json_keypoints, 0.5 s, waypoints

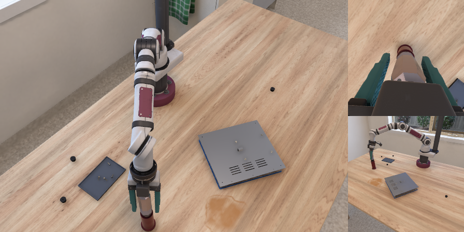R 365 -466 145, 14 -19 -97, -81 -59 0, 54. Camera 638 -694 986, -39 50 -77, 78 62 1
{"arm": {"points": [348.7, -443.4, 261.1, 395.2, -444.5, 144.4, 335.3, -488.4, 144.6]}}

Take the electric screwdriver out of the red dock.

{"arm": {"points": [348.4, -443.8, 264.1, 373.1, -460.9, 147.5, 356.7, -472.8, 147.5]}}
